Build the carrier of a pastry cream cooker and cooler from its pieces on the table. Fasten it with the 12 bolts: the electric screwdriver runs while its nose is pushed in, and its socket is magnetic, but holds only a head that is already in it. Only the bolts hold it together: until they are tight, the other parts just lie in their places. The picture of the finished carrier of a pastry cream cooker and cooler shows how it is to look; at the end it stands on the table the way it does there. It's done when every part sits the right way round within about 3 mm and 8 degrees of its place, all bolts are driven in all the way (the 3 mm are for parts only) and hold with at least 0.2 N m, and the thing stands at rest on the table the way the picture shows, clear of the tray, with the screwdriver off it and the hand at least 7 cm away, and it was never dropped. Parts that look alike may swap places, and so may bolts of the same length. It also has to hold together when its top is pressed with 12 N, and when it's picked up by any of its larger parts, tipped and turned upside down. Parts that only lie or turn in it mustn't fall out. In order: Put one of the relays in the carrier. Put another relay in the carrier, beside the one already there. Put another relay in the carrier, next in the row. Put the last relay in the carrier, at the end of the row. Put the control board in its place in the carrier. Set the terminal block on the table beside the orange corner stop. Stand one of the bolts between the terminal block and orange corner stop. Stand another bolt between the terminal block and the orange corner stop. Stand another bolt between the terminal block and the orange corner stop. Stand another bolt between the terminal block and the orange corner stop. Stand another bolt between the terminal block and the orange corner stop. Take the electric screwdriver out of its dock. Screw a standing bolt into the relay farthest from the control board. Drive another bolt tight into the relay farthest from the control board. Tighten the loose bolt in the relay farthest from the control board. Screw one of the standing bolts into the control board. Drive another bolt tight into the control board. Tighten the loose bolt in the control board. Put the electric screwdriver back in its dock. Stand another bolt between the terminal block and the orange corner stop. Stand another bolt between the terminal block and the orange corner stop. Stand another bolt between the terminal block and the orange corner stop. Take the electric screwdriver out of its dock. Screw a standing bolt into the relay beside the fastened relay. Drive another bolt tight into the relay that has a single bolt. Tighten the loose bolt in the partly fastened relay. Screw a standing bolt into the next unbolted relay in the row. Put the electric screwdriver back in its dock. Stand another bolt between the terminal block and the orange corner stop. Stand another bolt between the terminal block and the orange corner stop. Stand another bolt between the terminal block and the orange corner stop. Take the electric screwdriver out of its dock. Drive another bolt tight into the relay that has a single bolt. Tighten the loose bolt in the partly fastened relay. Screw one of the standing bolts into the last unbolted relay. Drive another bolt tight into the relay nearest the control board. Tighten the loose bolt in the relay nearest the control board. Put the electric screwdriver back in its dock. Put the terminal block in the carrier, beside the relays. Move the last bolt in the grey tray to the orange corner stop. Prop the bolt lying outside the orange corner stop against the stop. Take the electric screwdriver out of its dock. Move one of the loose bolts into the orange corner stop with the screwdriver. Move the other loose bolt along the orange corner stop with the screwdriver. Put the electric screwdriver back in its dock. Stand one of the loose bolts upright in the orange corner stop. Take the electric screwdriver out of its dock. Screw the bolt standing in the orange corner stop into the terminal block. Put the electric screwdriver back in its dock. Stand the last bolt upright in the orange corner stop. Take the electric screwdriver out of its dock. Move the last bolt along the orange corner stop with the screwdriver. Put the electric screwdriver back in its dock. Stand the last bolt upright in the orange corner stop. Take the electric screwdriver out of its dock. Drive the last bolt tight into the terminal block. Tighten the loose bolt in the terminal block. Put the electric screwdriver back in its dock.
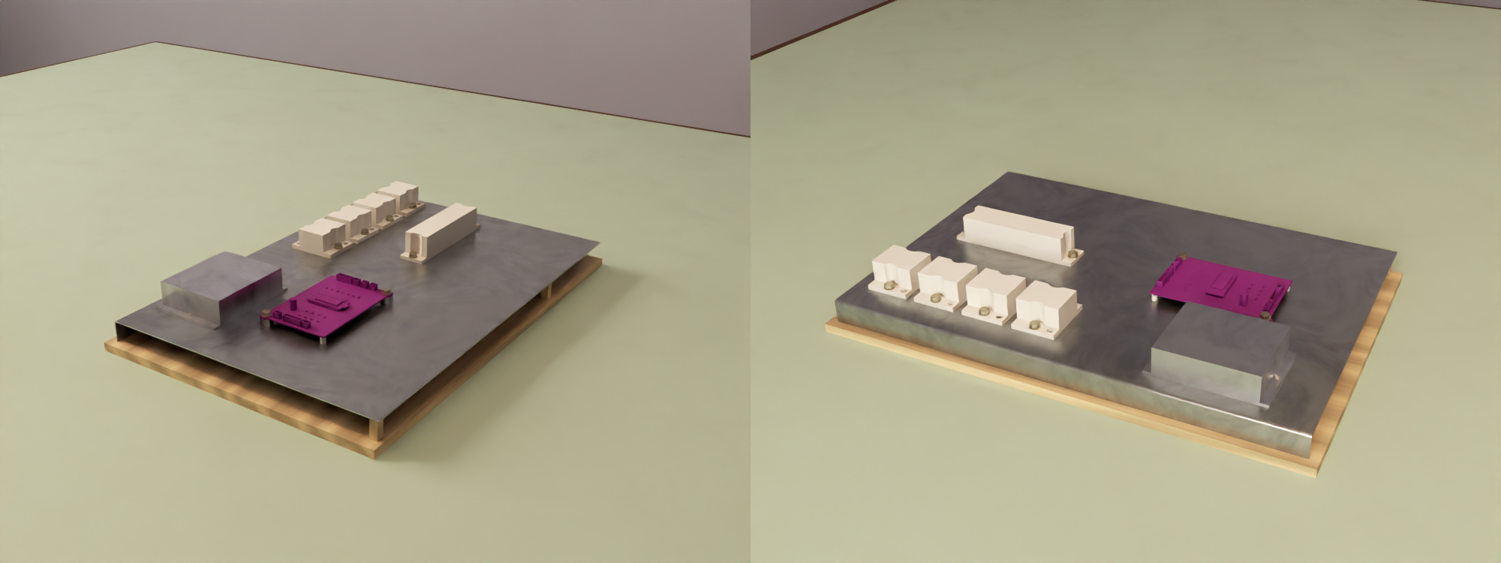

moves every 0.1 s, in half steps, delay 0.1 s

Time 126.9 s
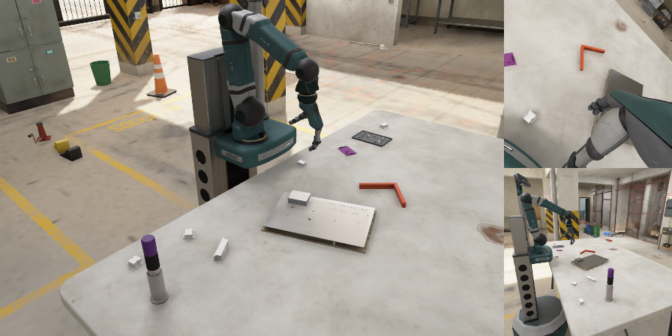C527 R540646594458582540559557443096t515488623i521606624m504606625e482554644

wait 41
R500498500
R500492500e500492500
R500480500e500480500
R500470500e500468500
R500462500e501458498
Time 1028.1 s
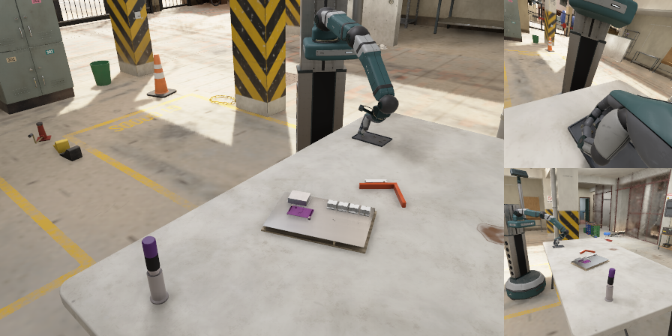C527 R613689687460591510524500597000t518538606i519551608m507544568e612593724

hold
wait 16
R514494504500498500500
R538486512501492502500
R567478521501486502500
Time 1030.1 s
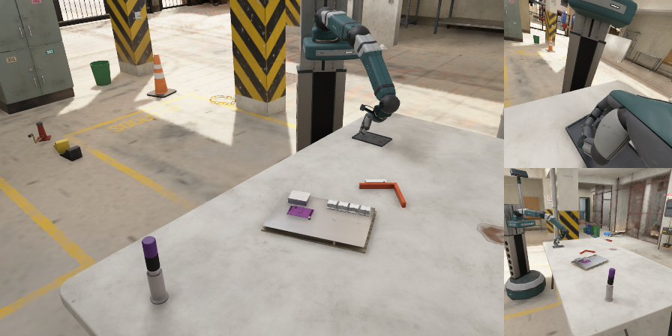C527 R617688688460591509521500598000t518538606i519551608m507544568e615591725

R586474528501482504500
R591470532501482504500
R590470533501480504500
R588468535501480504500
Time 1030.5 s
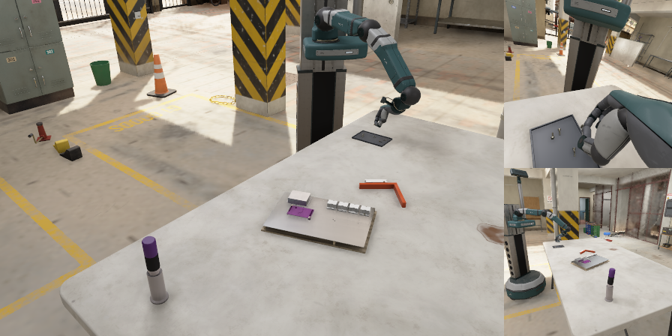C527 R634682693456590504509500600000t518538606i519551608m507544568e625587728

R588468540501482504500
R586468542499480504500
R583468545501480504500
R582468548501480504500
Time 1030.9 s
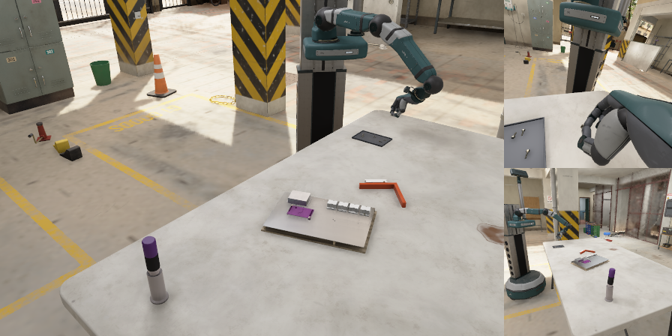C527 R657674704453588496492500600000t518538606i519551608m507544568e641583738

R582466548499482504500
R583466550499482503500
R582466552499480504500
R577468552499482504500t501502499
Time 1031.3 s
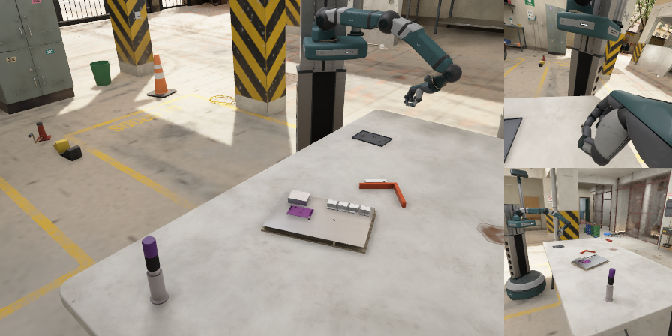C527 R675667715451587489477500597000t518538606i519551608m507544568e653582748

R571472552499484503500
R557476544499486503500
R540482531501490502500
R523490517501494502500
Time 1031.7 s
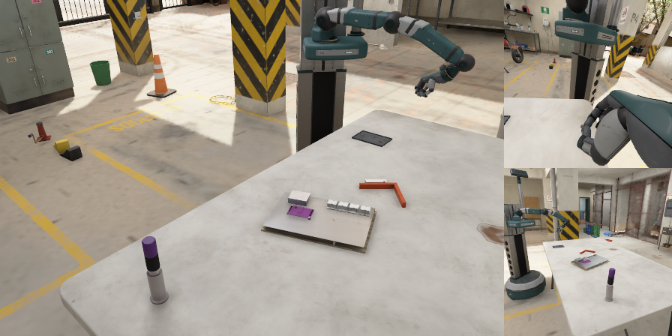C527 R688662724451586483467500595000t518538606i519551608m507544568e659584755

hold
hold
hold
hold
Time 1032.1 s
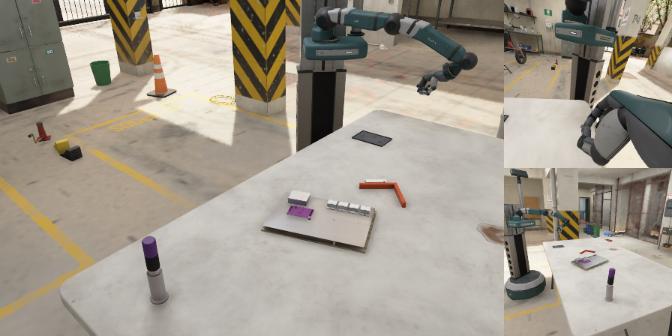C527 R690661725451585482466500594000t518538606i519551608m507544568e660586757

R500500500
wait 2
R497500499t500502499 B500500496
R491500493500502500500 B500500487
R481498481500506500500 B500500475
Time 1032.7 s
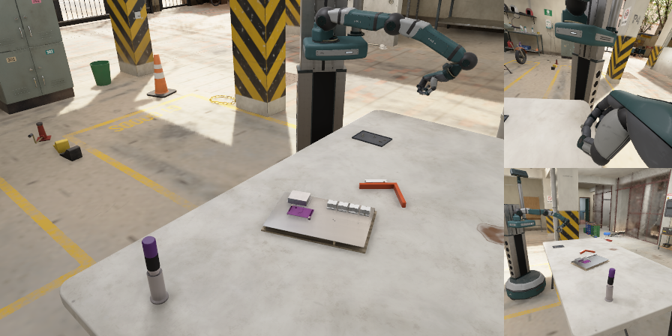C527 R689661725451585483466500594000t518538606i519551608m507544568e660586757

R470500470500508500500 B500500464
R466500468500510500500 B500500454
R466500471500510500500 B500500446
R467498476499508498500 B500500438
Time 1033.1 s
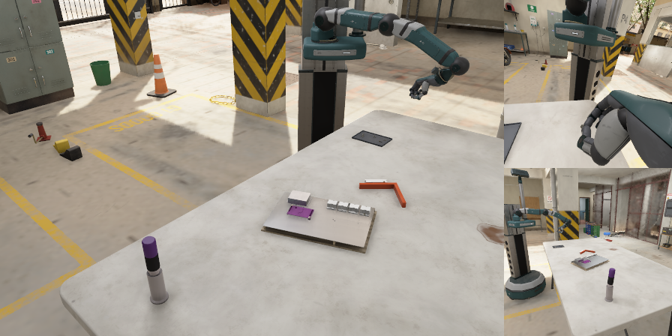C527 R673661711449585491482500598000t518538606i519551608m507544568e649585746

R470498482499506498500 B500500432
R473498486500506500500 B500500427
R476500489500506500500 B500500424
R481500494500504500500 B500500421
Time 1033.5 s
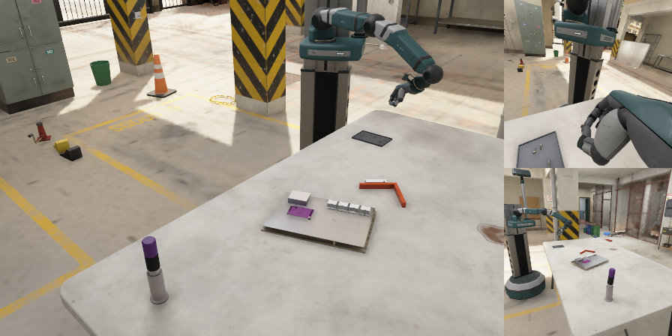C527 R637661692449586506511500599000t518538606i519551608m507544568e622582731

R487500498500502500500 B500500422
B500500423
R503500500 B500500426
R509500502 B500500430
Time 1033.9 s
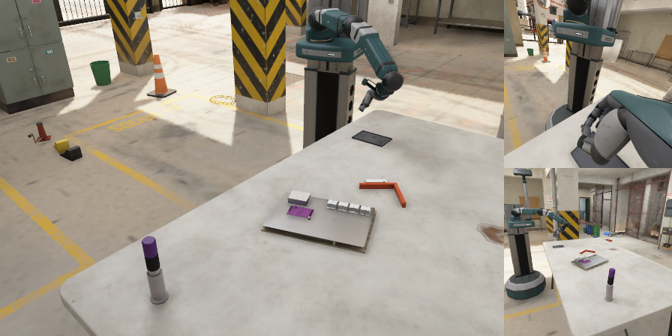C527 R607661685451586517533500594000t518538606i519551608m507544568e605582726

R516500502500496500500 B500500437
R523498501500494500500 B500500445
R530500501500494500500 B500500453
R534500500500494500500 B500500462
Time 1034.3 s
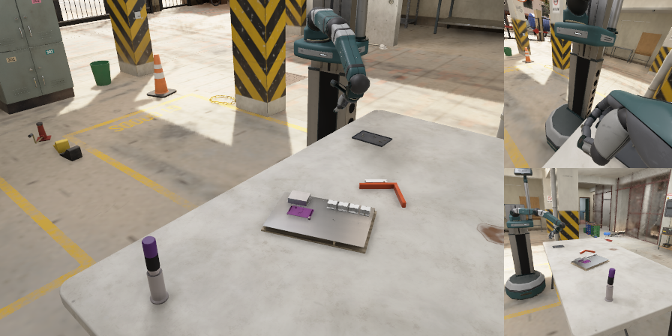C527 R582661684455586526550500587000t518538606i519551608m507544568e586583726

R538500499500492500500 B500500473
R543500498500492500500 B500500485
R547500499500490500500
R546500498500490500500 B505500505
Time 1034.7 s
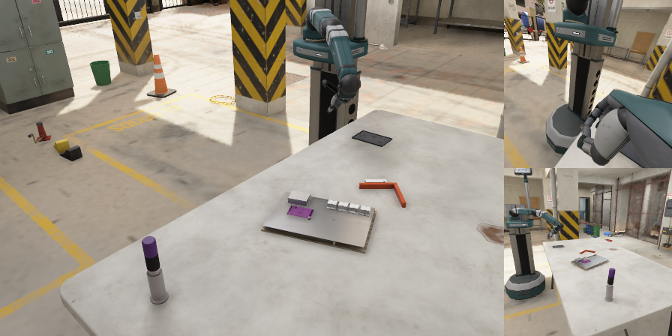C527 R580661684455585526550500586000t518538606i519551608m507544568e587585727

R545498497500490500500 B512500515
R540500498500492500500 B519500524
R539502500500492500500 B526501533
R539500503500492500500 B534501542
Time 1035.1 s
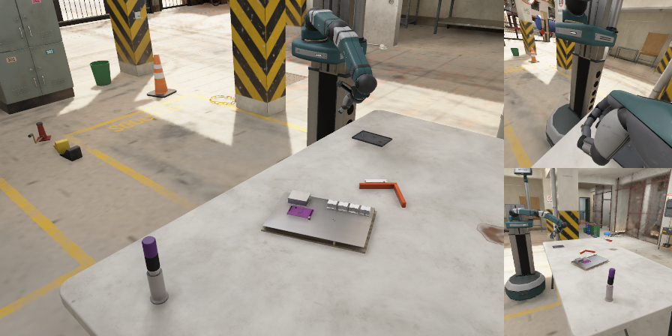C527 R591661681453585521541500591000t518538606i519551608m507544568e592586724

R536500505500492500500 B540502548
R528502504500494500500 B546502554
R526500507500494500500 B551503560
R524500507501494498500 B556503566
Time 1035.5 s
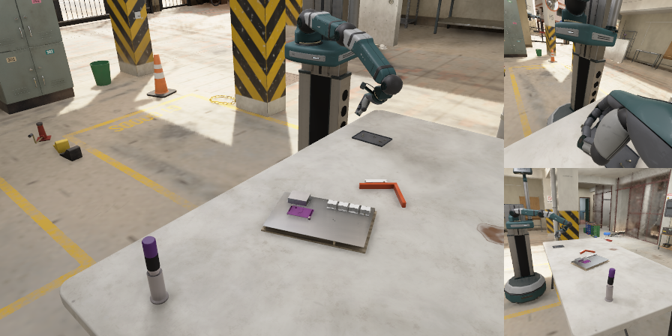C527 R607661672449585511522500598000t518538606i519551608m507544568e598588715

R523500509501494498500 B560504571
R516500508500496500500 B563504575
R516500509500496500500 B565505578
R513500507t500503499 B568505580
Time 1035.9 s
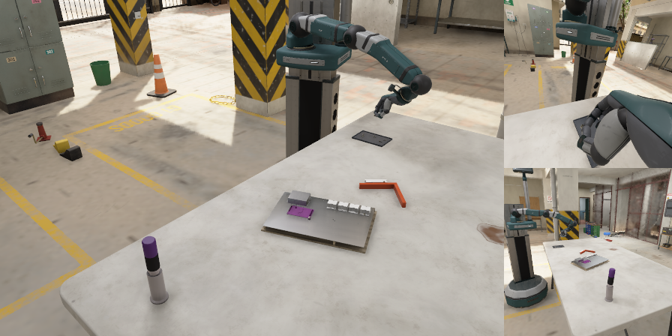C527 R627661662448585496493500600000t518538606i519551608m507544568e608588699

R510500505500498500500 B569505580
Rt500502499 B569505580
R501500502 B567505580
B566505579
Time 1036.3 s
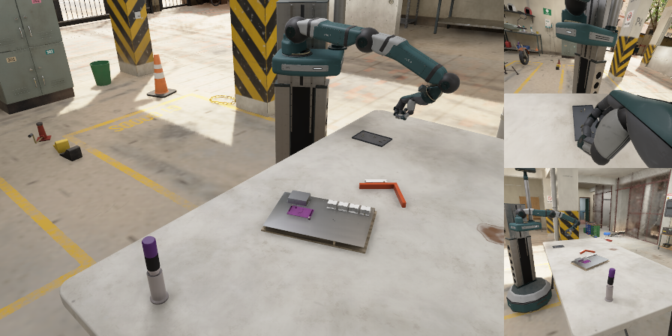C527 R647661655451585483467500595000t518538607i519551608m507544568e618588686

R499500498 B564505576
R497500493 B562505572
R494500489500502500500 B557504566
R491500484500504500500 B552504560
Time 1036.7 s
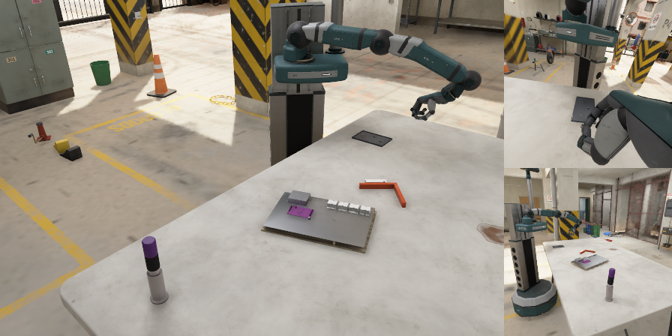C527 R664661651456585472447500585000t518538607i519551608m507544568e629589675

R490500482500506500500 B548503555
R490500479500506500500 B542503547
R488500475500506500500 B535502540
R489498477500506500500 B528502532
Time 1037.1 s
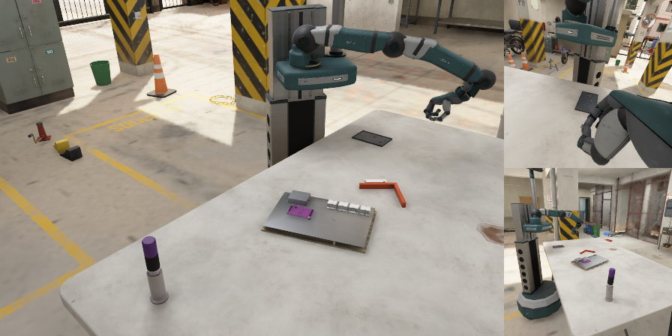C527 R675661647459585468438500578000t518538607i519551608m507544568e636589668

R488498473500506500500 B521502524
R486500471500508500500 B514501516
R485500469500508500500 B507501507
R487498470500508500500
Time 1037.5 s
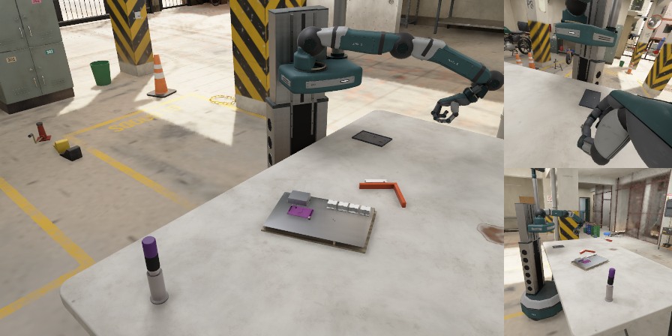C527 R679661640460585467436500577000t518538607i519551608m507544568e639588659

R489498478
R494500488
R498500496500502500500
hold
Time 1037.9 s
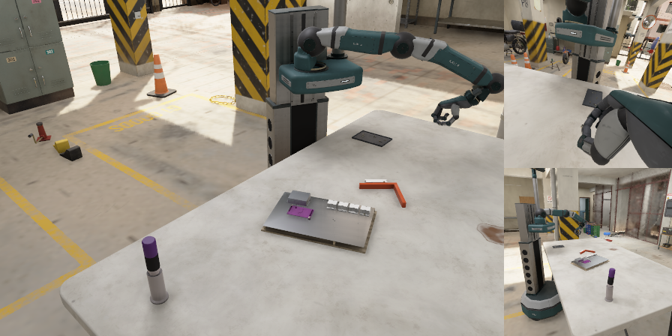C527 R677661635459585468438499579000t518538607i519551608m507544568e639587657

R500500500
R500500498
hold
R498498498
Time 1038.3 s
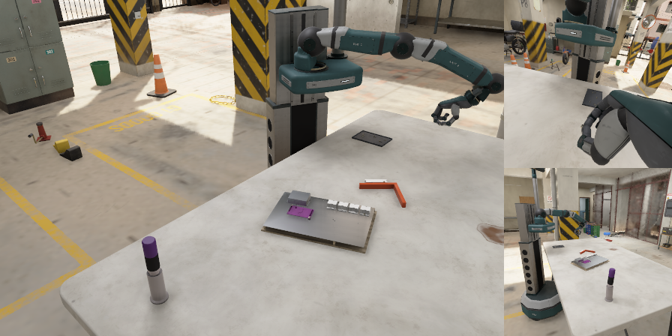C527 R677661636459585468439500579000t518538607i519551608m507544568e639588657

R500500500 B500500500
hold
hold
hold
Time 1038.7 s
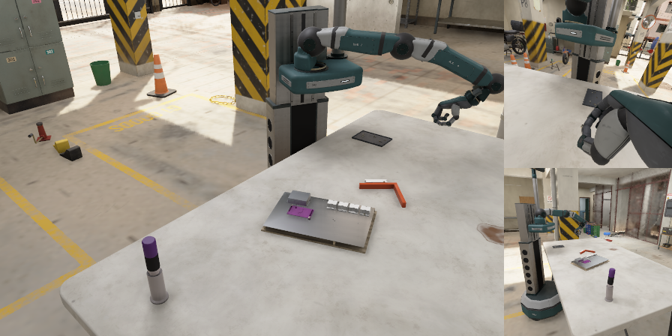C527 R677661636459585468439500579000t518538607i519551608m507544568e639588657

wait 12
R494502494500502500500
R477508475500506500500
R461516455500512500500
R447522439500516500500
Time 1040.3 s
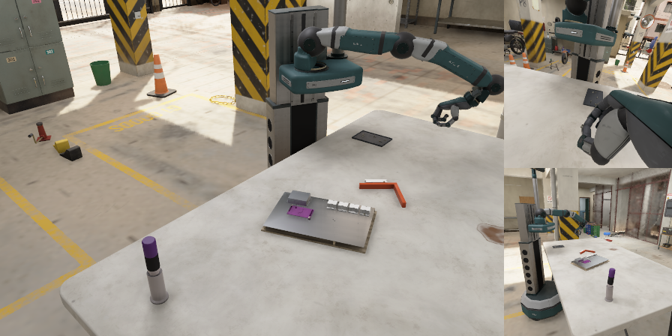C527 R674662632458585470441500581000t518538606i519551608m507544568e637585653

R438526431500520500500
R434526432500520500500
R432526434500520500500
R432526436500522500500
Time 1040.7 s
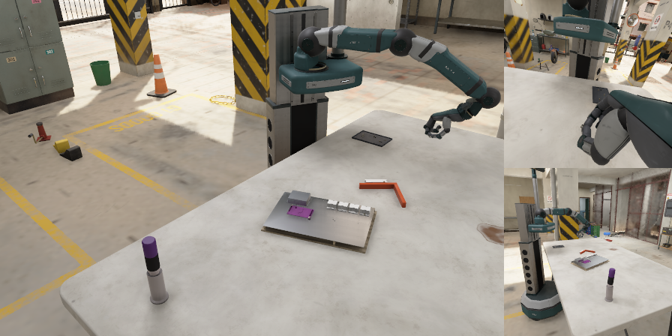C527 R660668617453585477454499589000t518539606i519551608m507544568e632580641

R430526438498522500500
R429526440498522500500
R427526442500522500500
R425528444500522500500
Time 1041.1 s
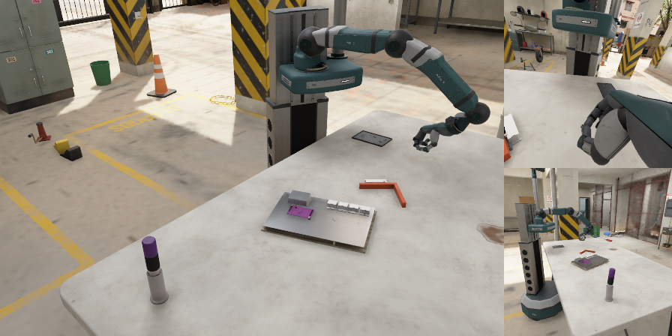C527 R644674604450585485470500595000t518539606i519551608m507544568e623580629

R425528448500522500500
R423528450498522500500
R421526454498524500500
R419526456500524500500
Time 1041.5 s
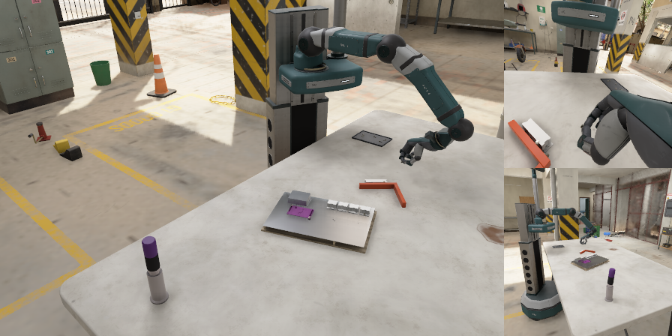C527 R627680592448585494487500599000t518539606i519551608m507544568e613582618

R423528460500522500500
R435530468500518500500
R451530477500514500500
R476528489
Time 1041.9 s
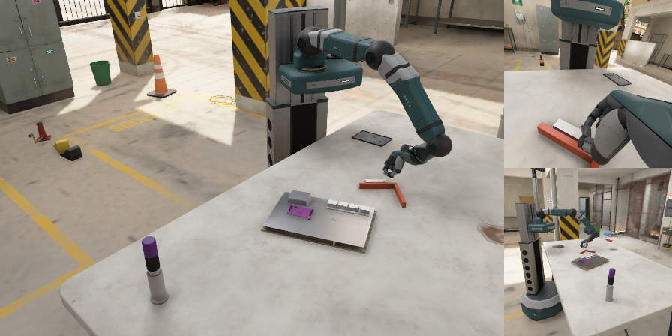C527 R611687584448585502503499600000t518539606i519551608m507544568e603586610

R494522498
R504512502498500500500
R502504502
hold
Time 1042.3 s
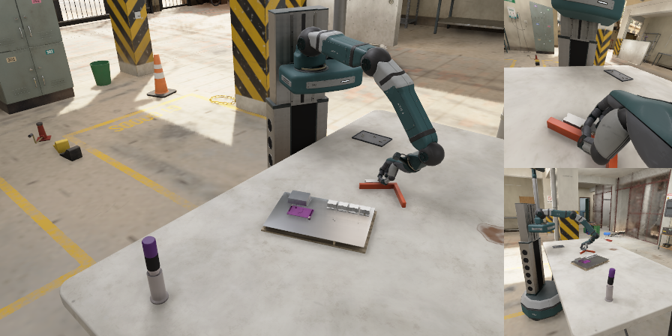C527 R609691583448585503505500600000t518539606i519551608m507544568e602589610

hold
hold
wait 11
R502502500
R504502500i500499499
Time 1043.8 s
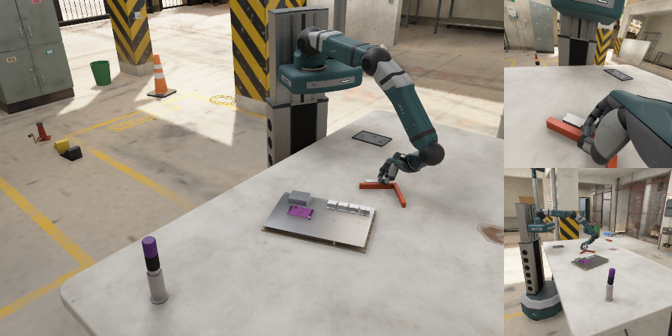C527 R609691583448585502505500600000t518539606i519551608m507544568e603589610

hold
hold
R500500500
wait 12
Rt500501499
Rt500499500i500501500
Rt500497500i500502500
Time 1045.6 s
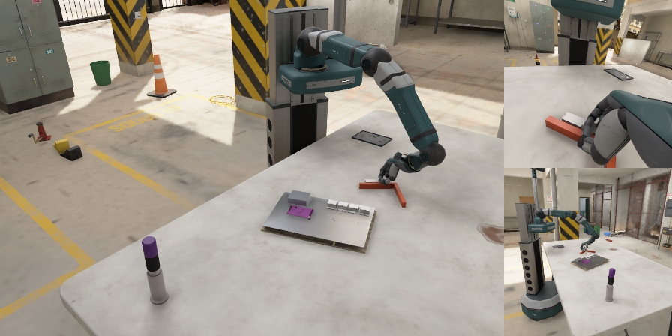C527 R609691583448585502504500600000t518539606i519551608m507544568e603590610

Rt500496500i499504500
Rt500499500i499506500m500500502
Rm500499503
Rm500499504
